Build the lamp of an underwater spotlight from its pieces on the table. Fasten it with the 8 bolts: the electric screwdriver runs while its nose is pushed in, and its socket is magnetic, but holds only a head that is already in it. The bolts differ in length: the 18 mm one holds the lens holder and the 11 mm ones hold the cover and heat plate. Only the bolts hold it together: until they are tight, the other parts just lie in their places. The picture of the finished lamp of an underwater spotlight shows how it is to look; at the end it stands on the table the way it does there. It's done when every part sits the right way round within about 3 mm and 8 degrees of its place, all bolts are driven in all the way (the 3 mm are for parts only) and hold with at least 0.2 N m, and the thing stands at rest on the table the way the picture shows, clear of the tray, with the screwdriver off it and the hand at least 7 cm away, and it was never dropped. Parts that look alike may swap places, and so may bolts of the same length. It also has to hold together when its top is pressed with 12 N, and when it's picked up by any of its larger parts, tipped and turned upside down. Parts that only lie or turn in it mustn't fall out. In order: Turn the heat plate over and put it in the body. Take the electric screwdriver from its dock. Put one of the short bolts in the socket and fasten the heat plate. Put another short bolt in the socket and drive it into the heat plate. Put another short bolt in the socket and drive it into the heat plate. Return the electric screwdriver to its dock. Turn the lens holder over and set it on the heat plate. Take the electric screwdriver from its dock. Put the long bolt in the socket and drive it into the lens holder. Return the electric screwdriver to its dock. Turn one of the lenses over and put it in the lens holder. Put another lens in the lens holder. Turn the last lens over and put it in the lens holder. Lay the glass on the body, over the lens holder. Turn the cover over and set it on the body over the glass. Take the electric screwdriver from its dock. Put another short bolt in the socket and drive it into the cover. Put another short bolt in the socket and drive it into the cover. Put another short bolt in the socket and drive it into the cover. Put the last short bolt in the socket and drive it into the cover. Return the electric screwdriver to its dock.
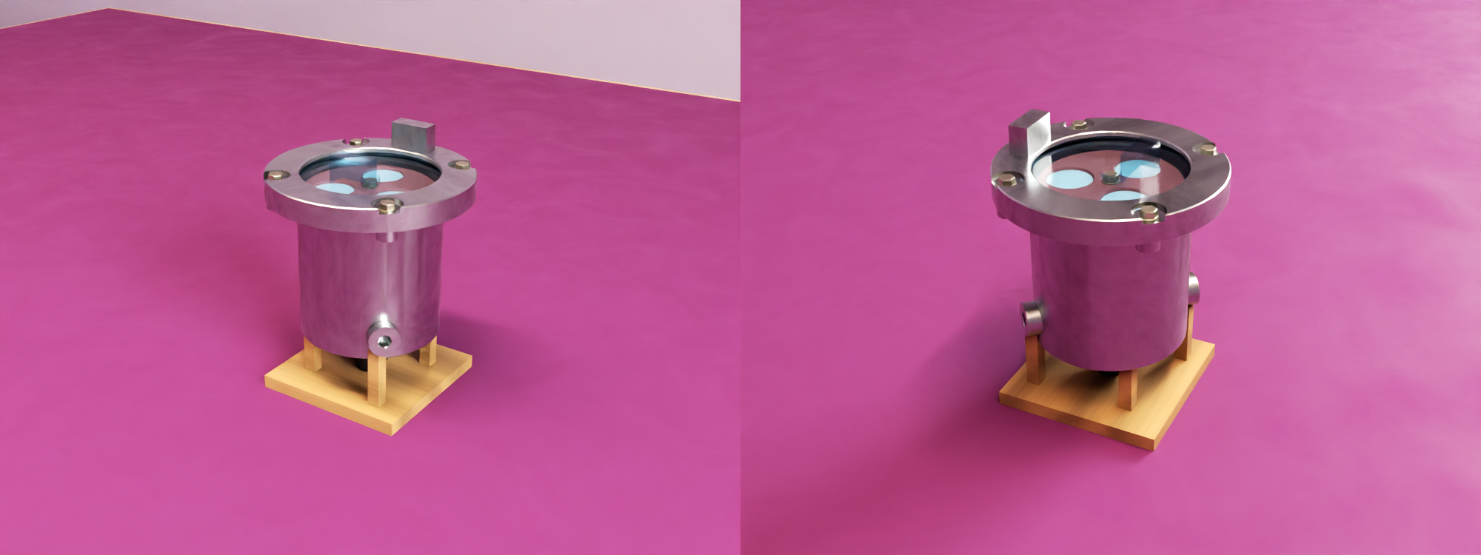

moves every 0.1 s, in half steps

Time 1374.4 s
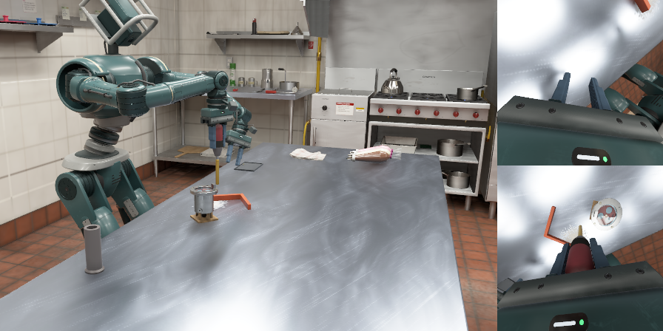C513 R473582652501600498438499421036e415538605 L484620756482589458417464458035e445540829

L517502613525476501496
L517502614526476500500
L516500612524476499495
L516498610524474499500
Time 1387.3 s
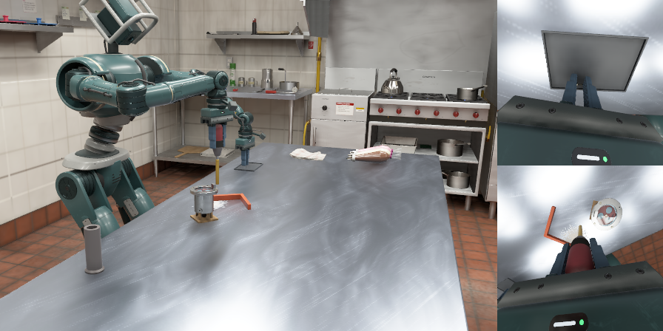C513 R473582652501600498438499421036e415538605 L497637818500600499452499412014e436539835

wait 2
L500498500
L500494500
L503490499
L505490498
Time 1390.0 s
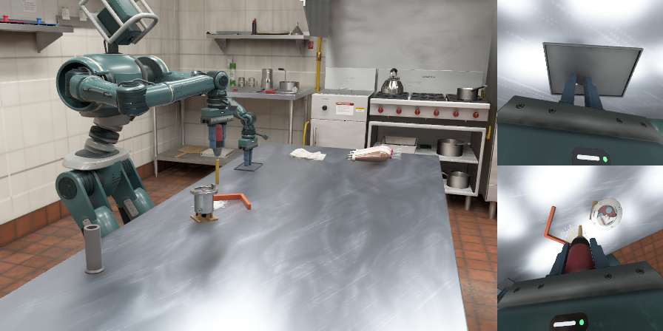C513 R473582652501600498438499421036e415538605 L501637816500600499452499412017e439540834

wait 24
L500492500
L500480500500498500500
L500476500500480500500
L498486499500454500500
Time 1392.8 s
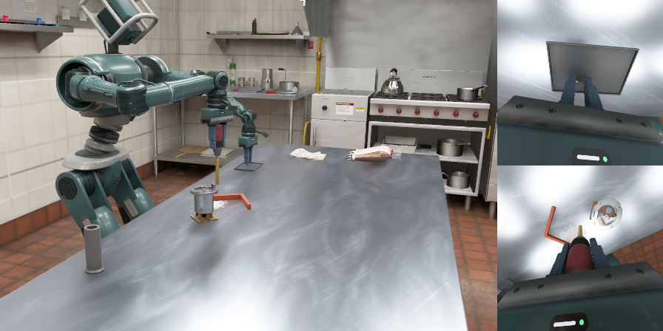C513 R473582652501600498438499421036e415538605 L501634816500600499457499410017e438539834

L496496499500430500500
L496500499500414500500
L496498499500406500503
L496498499500404500500
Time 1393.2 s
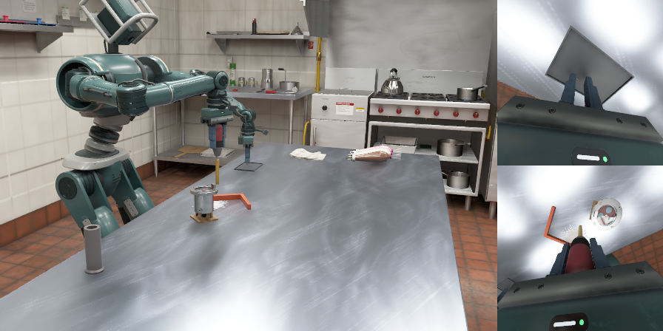C513 R473582652501600498438499421036e415538605 L500633816500600499514499401018e437539835

L496498500500406500497
L496498500500408500500
L498498499500414500500
L498500499500426500500
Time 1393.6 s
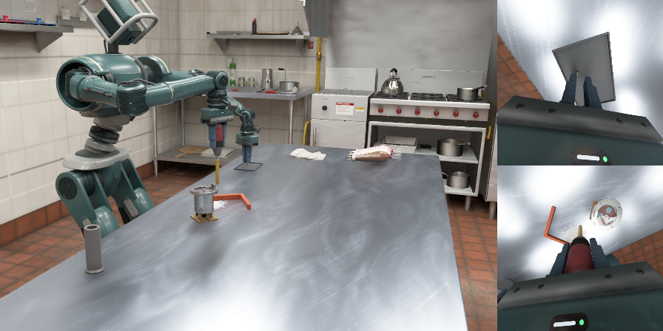C513 R473582652501600498438499421036e415538605 L499633816500600499572499430015e436539835

L494500498500448500500
L487498495500472500500
L488496493
L494498498500498500503
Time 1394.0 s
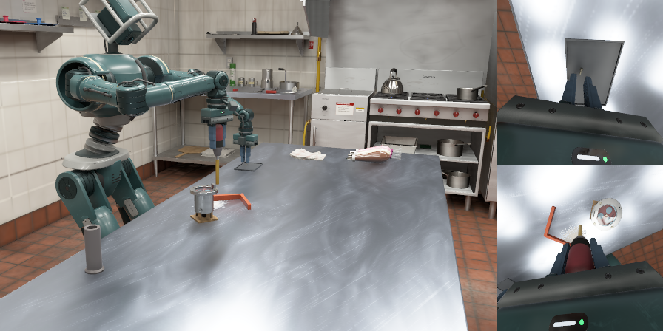C513 R473582652501600498438499421036e415538605 L497632816500600499587499450015e435539836

L498500499
hold
L500500500500500500496
hold
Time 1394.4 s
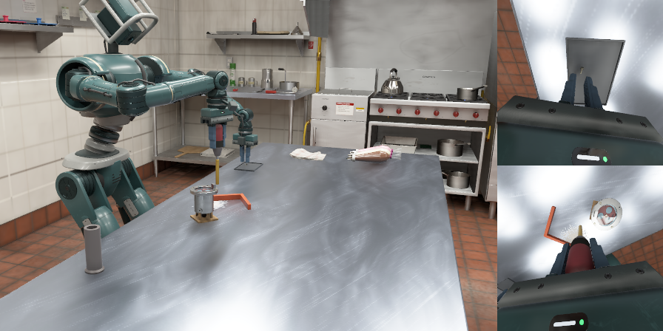C513 R473582652501600498438499421036e415538605 L497632816500600499587499451014e435539836

hold
hold
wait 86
L500500500500500500497
L500504500500500500507
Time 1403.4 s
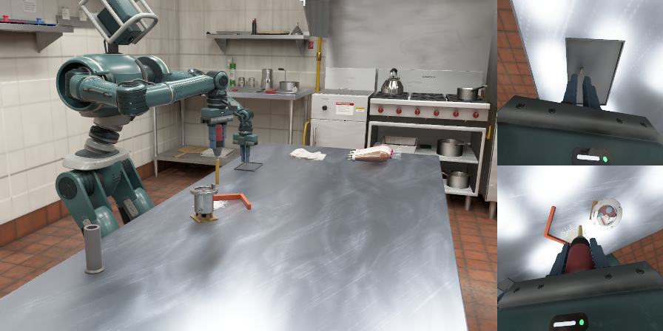C513 R473582652501600498438499421036e415538605 L497632816500600499587499451011e435539836

L502508501500500500506
L501510503
L501510503
L501510503
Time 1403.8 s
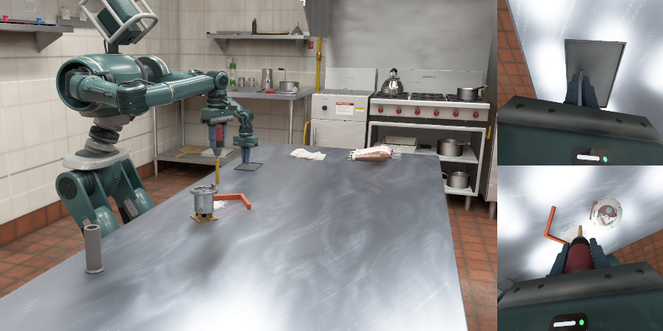C513 R473582652501600498438499421036e415538605 L498634816500600499587499451008e436539836

L502510501
L500510500
L500508500
L499506502
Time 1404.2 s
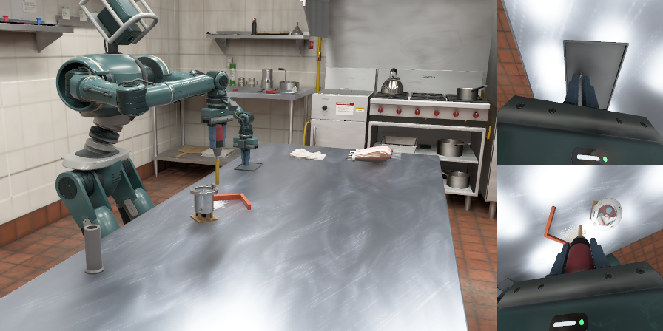C513 R473582652501600498438499421036e415538605 L498636816500600499587500451008e436540835

L500504500
L500502500
L500502500
L499504502
L500504500
L500500500
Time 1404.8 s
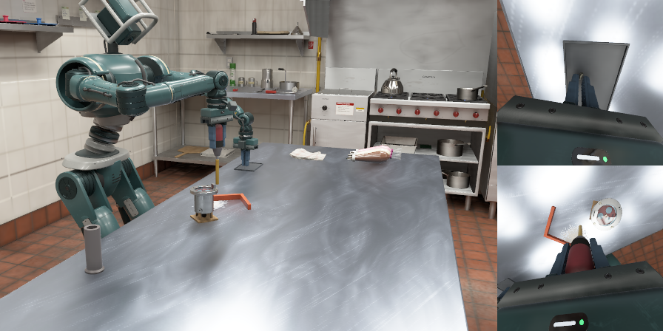C513 R473582652502600498438499421036e415538605 L498637816500600499587500451008e437540835

hold
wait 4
L500500500500500500497
hold
hold
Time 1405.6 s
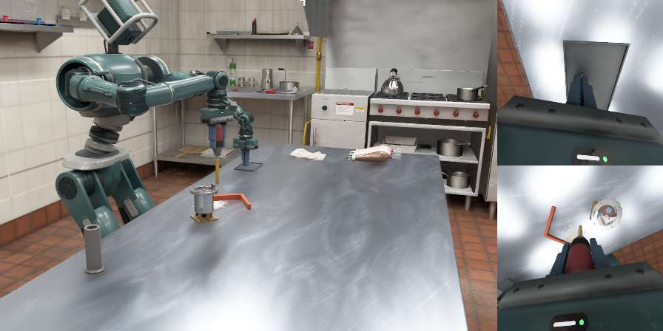C513 R473582652501600498438499421036e415538605 L498637816500600499587500451002e437540835

hold
hold
L500500500500500500497
hold
hold
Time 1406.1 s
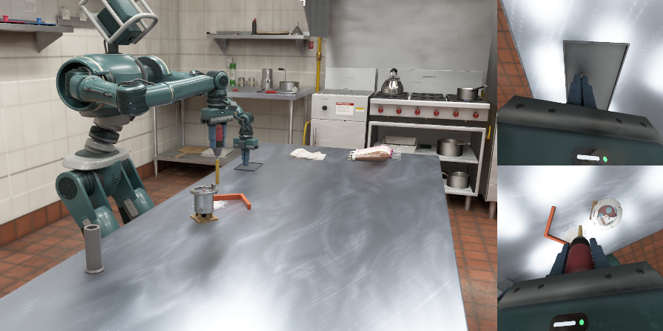C513 R473582652501600498438499421036e415538605 L498637816500600499587500451002e437540835

L499500502500500500505
hold
hold
L500500500
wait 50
L500498500
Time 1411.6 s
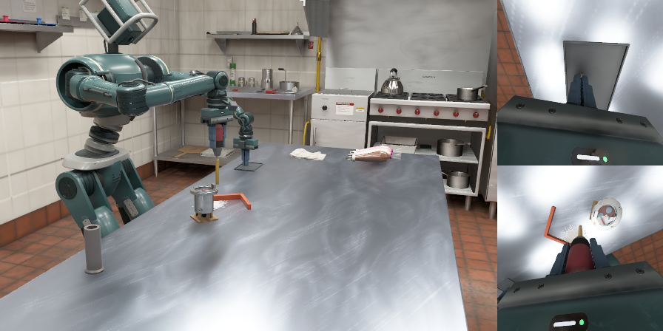C513 R473582652501600498438499421036e415538605 L498637816500600499587500451002e437540835

L500482500
L501462498
L500444485497508501500
L496442466492518503500
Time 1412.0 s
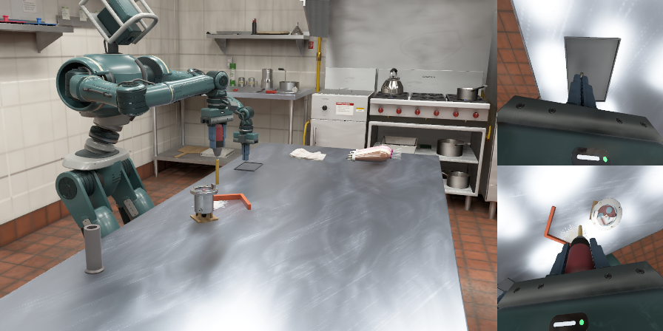C513 R473582652501600498438499421036e415538605 L498630815500600499586499449002e434538837

L491458432483538506500
L486482402474554507500
L485494386468564504500
L485496386465564501500
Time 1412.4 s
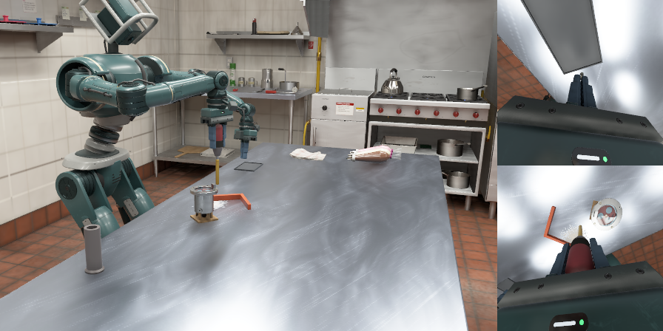C513 R473582652501600498438499421036e415538605 L495624794492598480558489420002e436538835

L483498386464566499500
L483500387464564494500
L485498386461562491500
L483496386460560488500e532516474
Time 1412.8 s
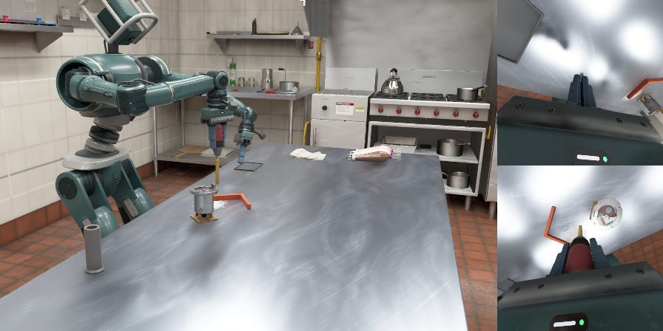C513 R473582652501600498438499421036e415538605 L492624769483590460517463409002e443542831

L485494386459558484500
L483494386456556480500
L481496385455554478500
L481494387454552475500
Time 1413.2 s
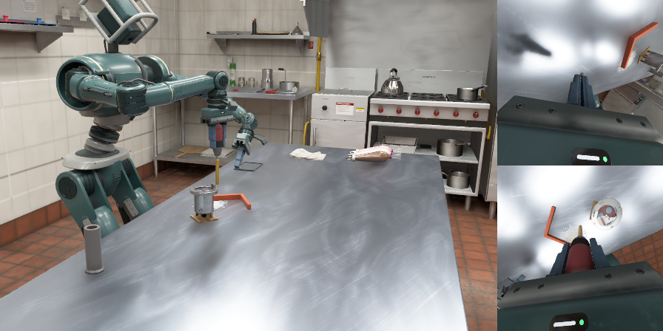C513 R473582652501600498438499421036e415538605 L489623748477580444480440423002e449548825

L481496387453550473500
L483496387452548470500
L486496389452544468500
L487494387452542464500e523550447
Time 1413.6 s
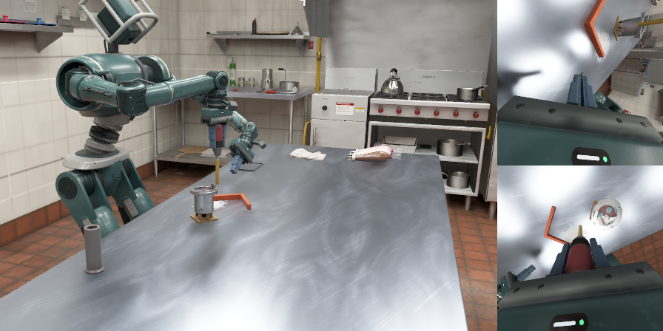C513 R473582652501600498438499421036e415538605 L485621721469561427440428465002e454558815

L487492387449538460500
L486490389449536460500
L484490388447532460500
L484492388446528457500
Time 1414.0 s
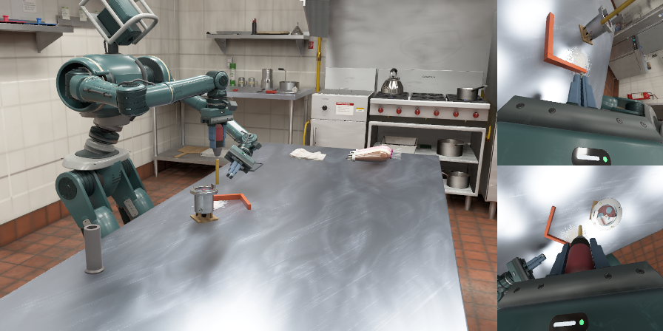C513 R473582652501600498438499421036e415538605 L481619697464541416417444508002e457570802

L486492389445524454500
L487490392445522454500
L487492393448518453500
L484494395451514457500
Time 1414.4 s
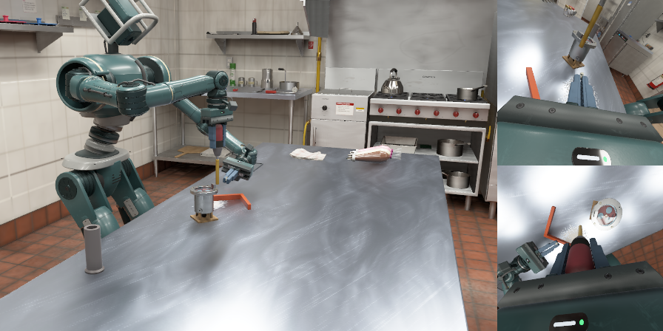C513 R473582652501600498438499421036e415538605 L479617677461522410409477534002e455583783

L483500409464508466500
L480506425478504480500
L477510433491500490500
L475510438497500497500
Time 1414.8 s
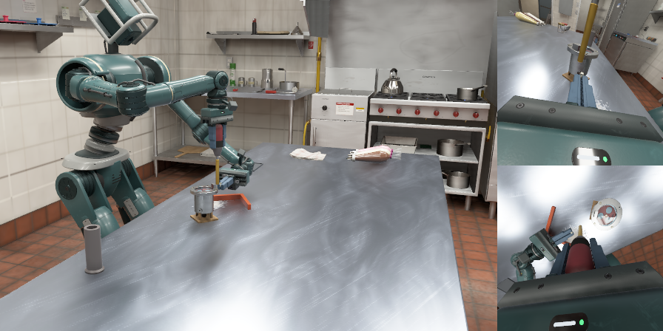C513 R473582652501600498438499421036e415538605 L474618659461511409408500540002e452589767

L479506451
L487504469
L493502484
hold
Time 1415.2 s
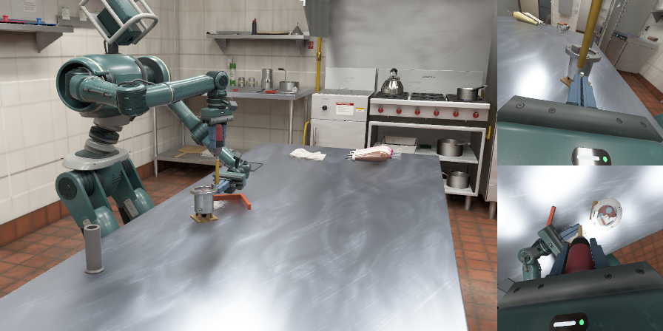C513 R473582652501600498438499421036e415538605 L472619653461511409408500540002e451589761

hold
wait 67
R499498504
R496500505
R495506507
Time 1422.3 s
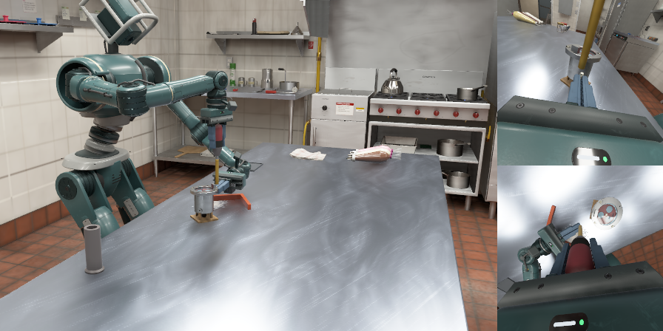C513 R473582653502600498438499421036e415538605 L471619653461511409408500540002e451589761

R496510505
R497508503
R497504501
R497502501
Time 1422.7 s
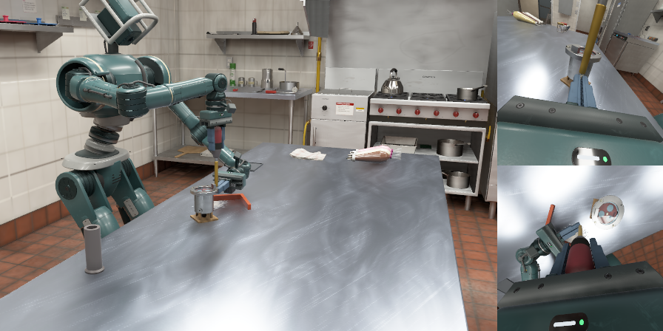C513 R472584653501600498438499421036e415539605 L471619653461511409408500540002e451589761

R499500502
hold
R502498501
hold
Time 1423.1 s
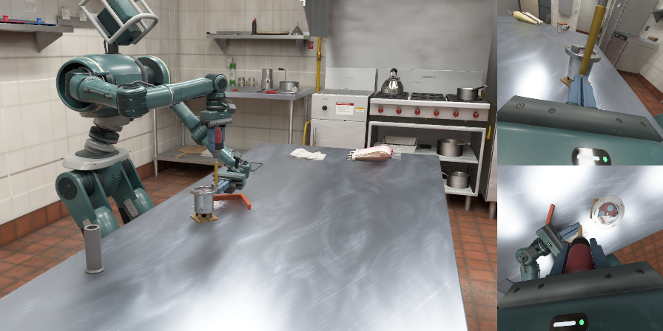C513 R472584654501600498438499421036e415539605 L471619653461511409408500540002e451589761

hold
R499500502
R500500500
R500502500
R500504500
R500506500
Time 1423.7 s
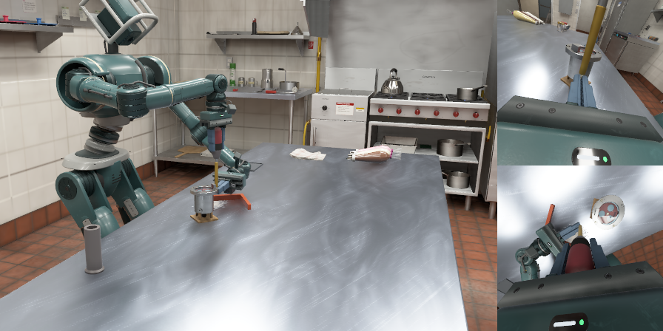C513 R472585654501600498438499421036e415539605 L472620653461512409408500539002e451589761

R500508500
R500510500
R500512500
R500512500
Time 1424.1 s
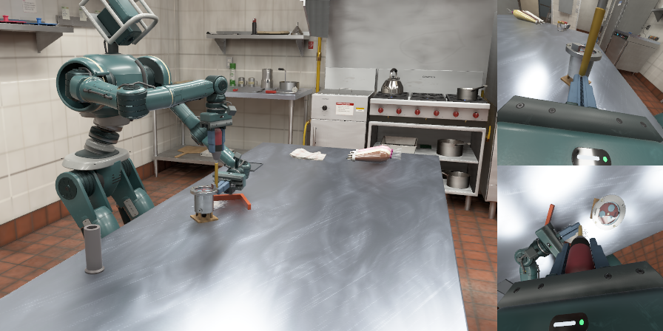C513 R472586654501600498438499421036e415540605 L472620653461512409408500539002e451589761

R499512502 L498494499497500501505
R499512502
R501510503
R502512501
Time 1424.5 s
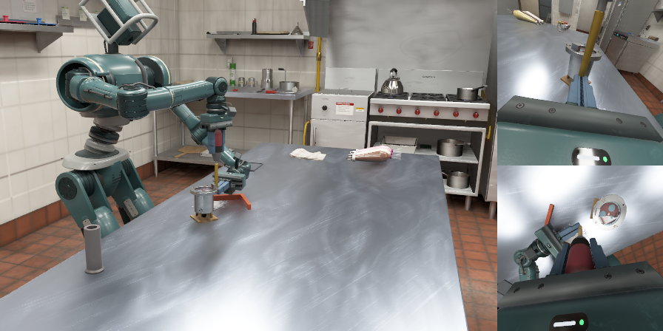C513 R472587654501600498438499421036e415540606 L471620653461512409408500539003e451590761

R500512500
R500498500 L500498500500500500500
hold
hold
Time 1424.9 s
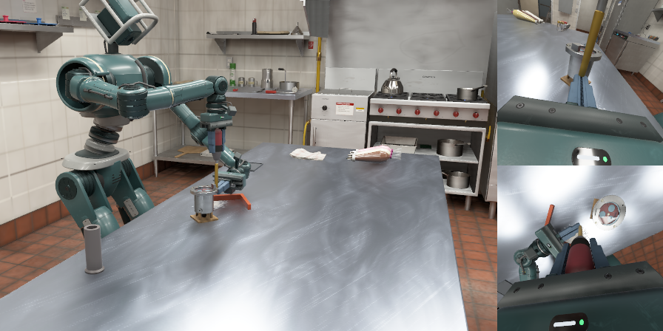C513 R472586654501600498438499421036e415540606 L472620653461512409408500540002e451589761

hold
hold
hold
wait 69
L500498500498500499514
